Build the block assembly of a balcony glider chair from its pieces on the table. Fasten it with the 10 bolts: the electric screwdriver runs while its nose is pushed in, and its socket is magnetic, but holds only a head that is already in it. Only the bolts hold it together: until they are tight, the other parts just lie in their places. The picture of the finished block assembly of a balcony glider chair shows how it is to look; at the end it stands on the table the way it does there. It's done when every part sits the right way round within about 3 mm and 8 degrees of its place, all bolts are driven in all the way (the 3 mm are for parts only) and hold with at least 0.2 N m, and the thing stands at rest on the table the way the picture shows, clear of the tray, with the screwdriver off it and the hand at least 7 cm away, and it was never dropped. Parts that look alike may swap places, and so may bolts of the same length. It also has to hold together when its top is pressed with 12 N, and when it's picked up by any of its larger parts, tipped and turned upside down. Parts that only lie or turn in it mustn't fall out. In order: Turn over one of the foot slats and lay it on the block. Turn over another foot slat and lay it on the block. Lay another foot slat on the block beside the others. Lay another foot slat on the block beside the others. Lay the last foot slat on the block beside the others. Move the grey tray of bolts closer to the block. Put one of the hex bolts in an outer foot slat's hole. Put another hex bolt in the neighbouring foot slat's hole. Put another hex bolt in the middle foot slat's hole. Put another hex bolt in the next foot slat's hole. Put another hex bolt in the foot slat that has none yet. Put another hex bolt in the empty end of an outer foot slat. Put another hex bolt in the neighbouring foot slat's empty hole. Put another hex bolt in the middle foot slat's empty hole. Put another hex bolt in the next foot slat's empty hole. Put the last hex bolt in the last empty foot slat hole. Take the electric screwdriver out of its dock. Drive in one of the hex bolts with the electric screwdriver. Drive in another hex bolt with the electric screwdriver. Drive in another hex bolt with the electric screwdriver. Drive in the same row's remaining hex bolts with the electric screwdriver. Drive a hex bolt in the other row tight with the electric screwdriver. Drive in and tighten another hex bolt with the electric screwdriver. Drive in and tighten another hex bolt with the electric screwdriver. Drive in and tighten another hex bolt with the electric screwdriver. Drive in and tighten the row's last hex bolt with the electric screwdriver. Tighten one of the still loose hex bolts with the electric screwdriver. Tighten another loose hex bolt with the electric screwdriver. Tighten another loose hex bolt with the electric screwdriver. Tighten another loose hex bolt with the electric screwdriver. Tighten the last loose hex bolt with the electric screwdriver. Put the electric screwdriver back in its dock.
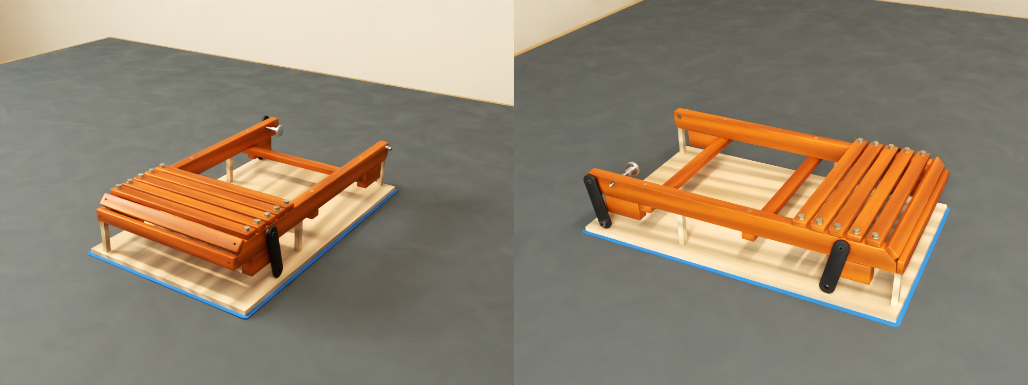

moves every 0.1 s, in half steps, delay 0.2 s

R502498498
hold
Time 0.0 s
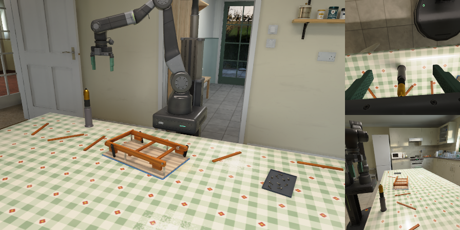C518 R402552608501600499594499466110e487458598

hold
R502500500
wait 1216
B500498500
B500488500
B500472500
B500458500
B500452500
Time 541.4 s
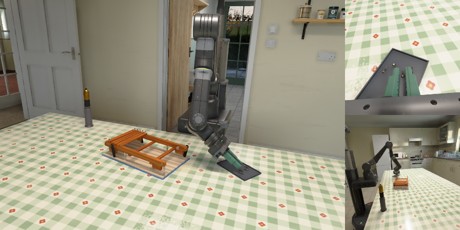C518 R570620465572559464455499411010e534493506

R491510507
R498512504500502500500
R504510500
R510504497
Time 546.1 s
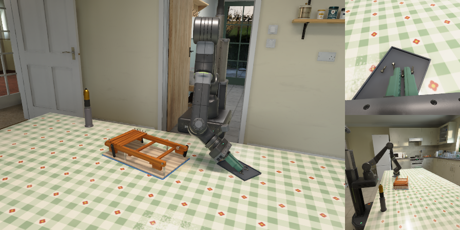C518 R571624465572559463454499411006e534496504

R469442505505496507500
R443438510509492509500
R418446513513490512500
R402458515516490516500
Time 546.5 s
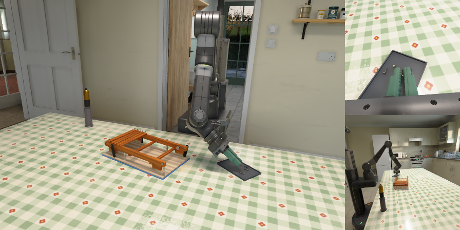C518 R567614465571562466456501410006e534486513

R397464519516490518500
R397470520518492520500
R397478522518494522500
R397482522517494524500
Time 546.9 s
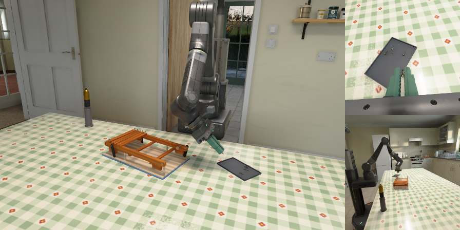C518 R546605469565573479463507408006e529479521

R397484522517494524500
R397484522517496526500
R397484520517498528500
R397484520517498528500
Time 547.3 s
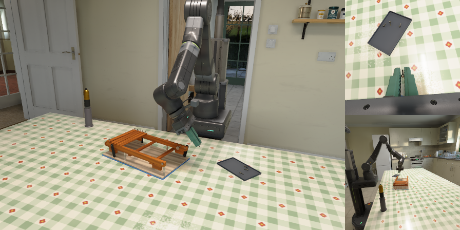C518 R527601473555583490465512407006e526477525

R395486520517500530500
R395488520516500532500
R395488520514502534500
R395490520514502534500
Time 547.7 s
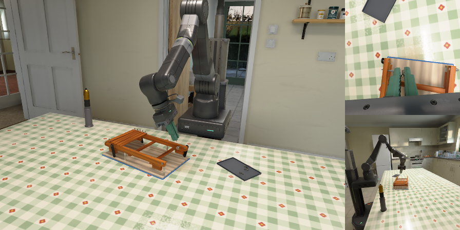C518 R504598478537593501462516409006e523477528

R395490520514504534500
R395490518512504536500
R395488518510504537500
R397494519510506539500
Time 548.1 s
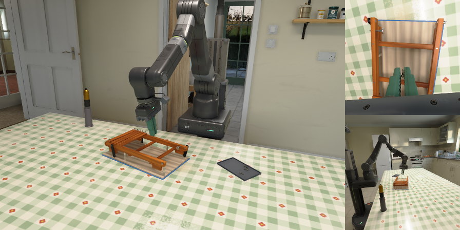C518 R479595482511599512456516412006e518478528

R397504519510506539500
R401514519508506539500
R403522521508506537500
R424532517505504531500
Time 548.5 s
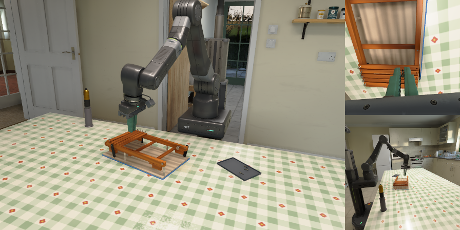C518 R459594486488597519449510414006e515480527

R449546510504502521500
R475544505503500512500
R494534503
R502518504
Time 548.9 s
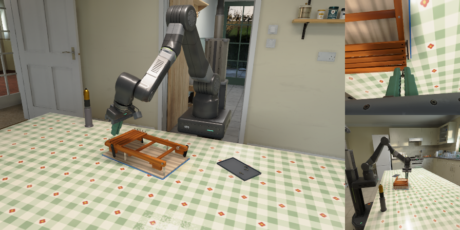C518 R443601489468592524445503417006e509486523

R504508502
R504504502
hold
hold
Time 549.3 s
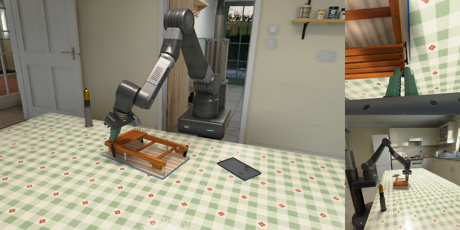C518 R442606489466591524445502416006e508488521

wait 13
R502502500
R502504500
R502504502
hold
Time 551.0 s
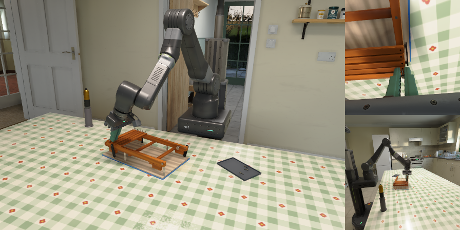C518 R442606489466591524445502416006e508488521

hold
R500498502
hold
R500498502
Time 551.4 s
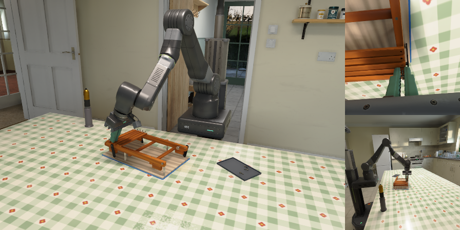C518 R442607489466591524445502416006e507489520

R500500502
R500502500
hold
hold
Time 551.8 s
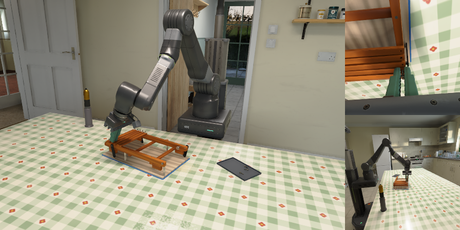C518 R442607490466591524445502416006e507489520

R502498502
hold
hold
hold
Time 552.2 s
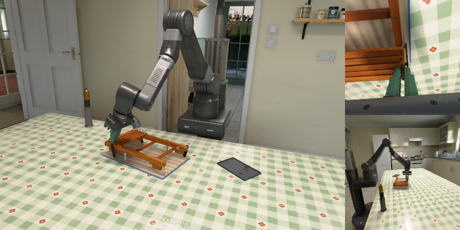C518 R442607489466591524445502416006e507489520

hold
hold
hold
hold
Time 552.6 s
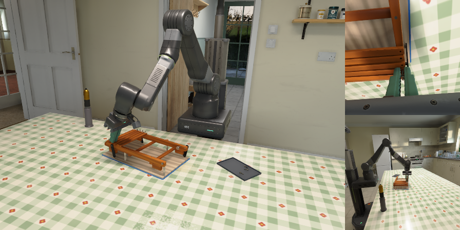C518 R442607490466591524445502416006e507489520

hold
hold
hold
hold
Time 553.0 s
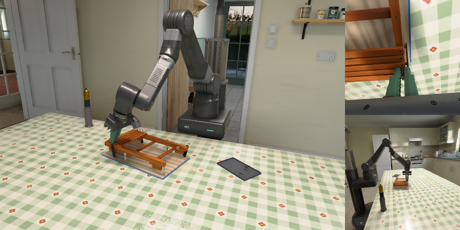C518 R442607489466591524445502416006e507489520

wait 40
R502498500500500500514
R502498500500500500507
hold
hold
hold
hold
R502496502
R506486499
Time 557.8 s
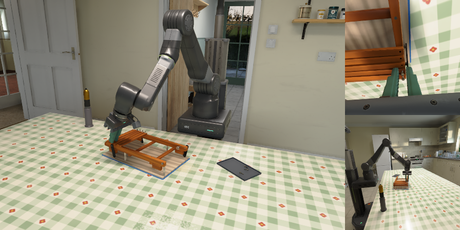C518 R442607489466591524445502416013e507489520

R513474495
R529464491497500494500
R550458488496500485500
R570462484495498475500
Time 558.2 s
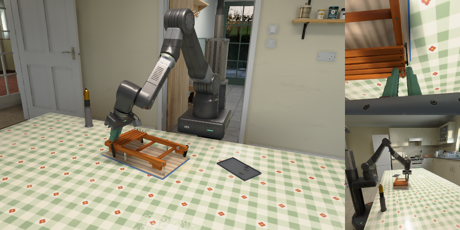C518 R444604489467591524445502416013e510486522

R584472483493496469500
R591482482492496465500
R595488483490498463500
R595496481488498462500
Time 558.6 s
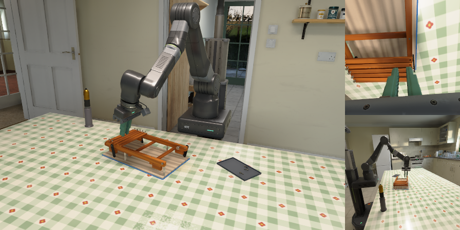C518 R456598485481596520447507415013e515481525

R595500481488498464500
R599504481486498464500
R601506481484498464500
R601506481484500466500
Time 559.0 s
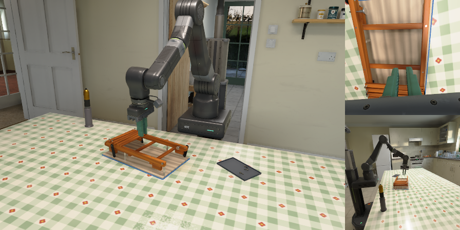C518 R479597480509599510452514413013e519478527

R601508481484502466500
R603508481482502468500
R601508479481504470500
R603510481481506470500
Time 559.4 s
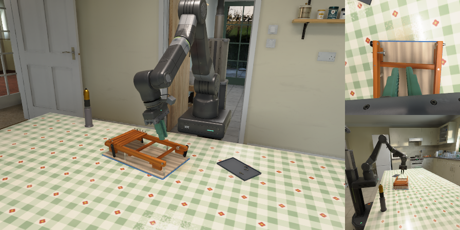C518 R500598476533594498455514412013e522477528

R603512483481506472500
R603512483481506474500
R599512479480508478500
R599514479480512480500
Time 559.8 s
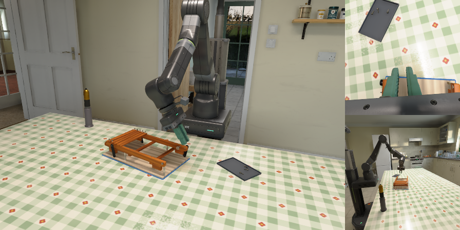C518 R522601472551585484455511411013e525477526

R599514481480512480500
R599516483480512482500
R598522485482514484500
R596530485483516486500
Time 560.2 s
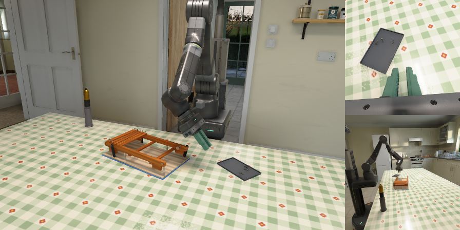C518 R541603467560575471450506413013e529477524

R591538482485516486500
R574548484487514490500
R555554490491510493500
R533546496494506495500
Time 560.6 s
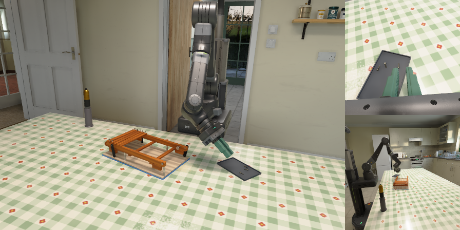C518 R563611462563562454441501420013e534485514

R514534500
R504518502
hold
hold
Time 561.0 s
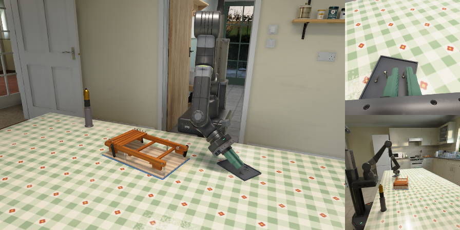C518 R569620461563559450438500422013e534492507

hold
R500500502
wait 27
R502502498500502500500
R504506496500504500500
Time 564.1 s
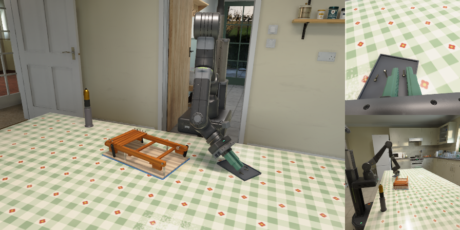C518 R569620461563559450438500422013e534492507

R506512497498504500500
R504514498
R502512500500502500500
R500508500
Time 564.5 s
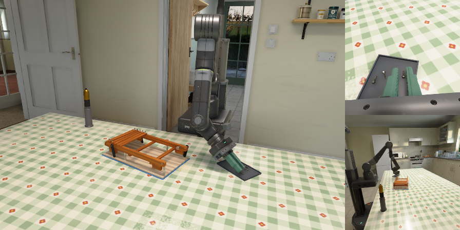C518 R571623460562559448436499423013e534494505

hold
hold
hold
hold
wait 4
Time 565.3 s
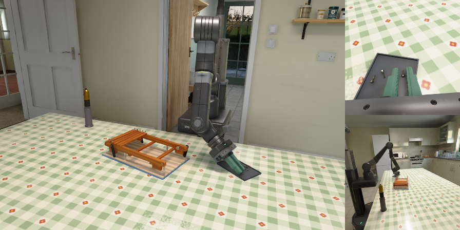C518 R570624460561559447435499424013e534495504

hold
hold
hold
hold
hold
R500500502500500500487
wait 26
R500488502
R498474504
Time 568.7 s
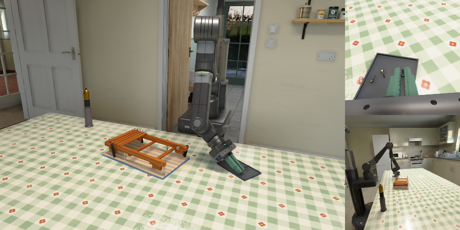C518 R570624460561559447435499424006e534495504

R485452504502496502500
R469440509506494503500
R444442512509490505500
R424452517511486507500
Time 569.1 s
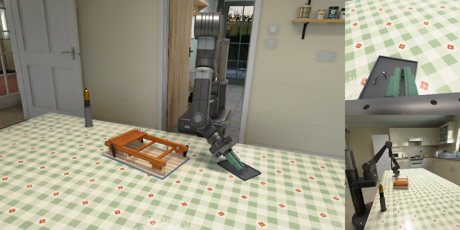C518 R568617460562560449437500423006e534487511

R411458518513484510500
R407464520515484512500
R405472519516484516500
R403480521518486516500
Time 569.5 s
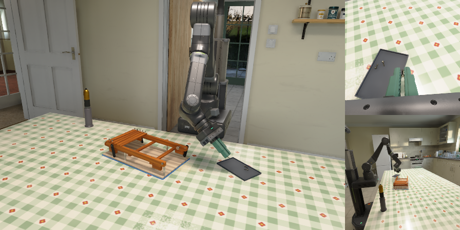C518 R552606464563567461445504417006e530479521

R403482523518488518500
R401482525518488520500
R403482523520490522500
R405486519519492524500
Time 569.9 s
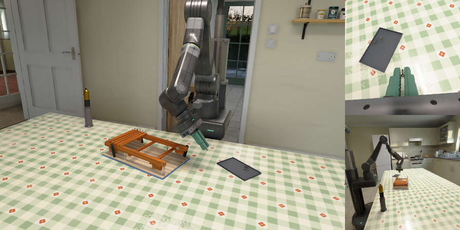C518 R531602469557578476452508412006e525477526

R403486519519492526500
R401486521519492526500
R401486523519494528500
R401488523519496530500
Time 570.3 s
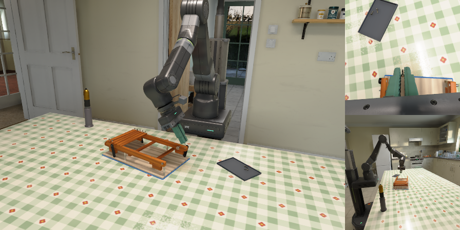C518 R510598473543590491456513411006e522477528

R405490523516498532500
R407492522516500534500
R407490520514500534500
R409490520514500534500
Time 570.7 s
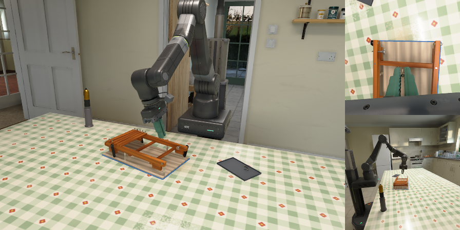C518 R491596477526596503455515412006e520477528

R411492520514502536500
R411496520512504536500
R413502520510504535500
R417510521510502535500
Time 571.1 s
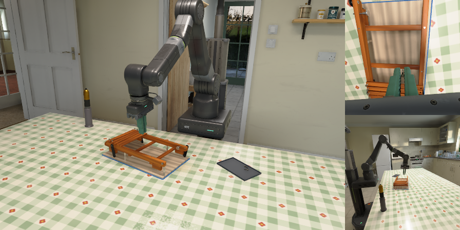C518 R469593482499599515450512414006e517479527

R421518519510502537500
R425524520508502535500
R446538516505502525500
R469548509502502514500
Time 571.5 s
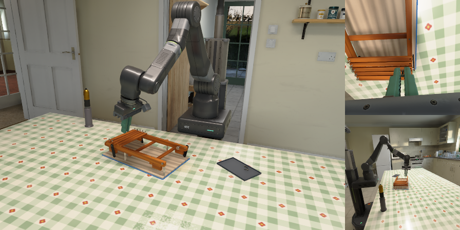C518 R453595485477595521446506416006e514481525

R490540503
R500524502
R504512502
R502506502
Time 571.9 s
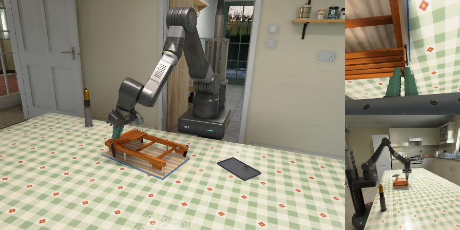C518 R445604487466591524445501417006e510487520

R502502500
hold
hold
hold
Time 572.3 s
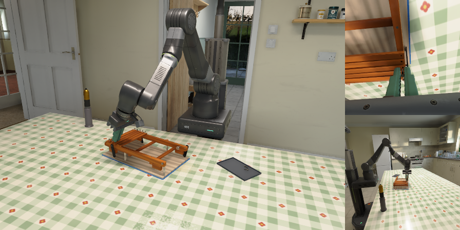C518 R445605487466591524445501417006e510488520

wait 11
R502500502
R502504502
R502508500
R502506502
hold
R500498502
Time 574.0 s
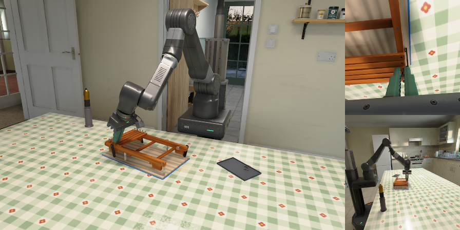C518 R445607487466591524445501417006e509488519

R498498500
R498500502
hold
R504500502
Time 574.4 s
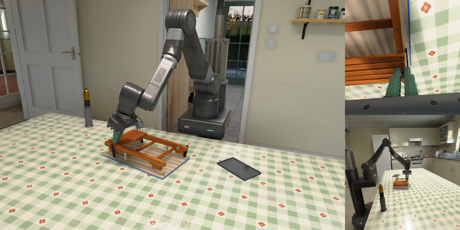C518 R445607487466591524445501417006e509489519

R506500501
R504500500
hold
hold
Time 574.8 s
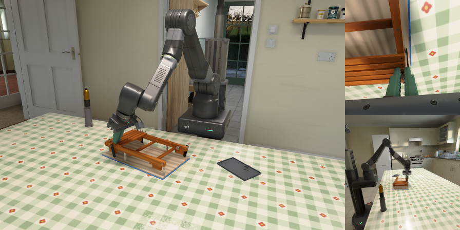C518 R445607487466591524445501417006e509489519

hold
hold
hold
hold
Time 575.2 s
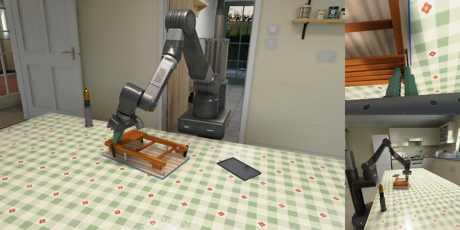C518 R445607487466591524445501417006e509489519

hold
hold
hold
hold
hold
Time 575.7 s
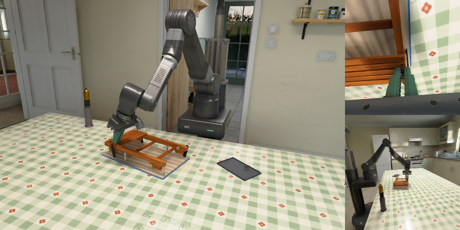C518 R445607487466591524445501417006e509489519

hold
hold
hold
hold
hold
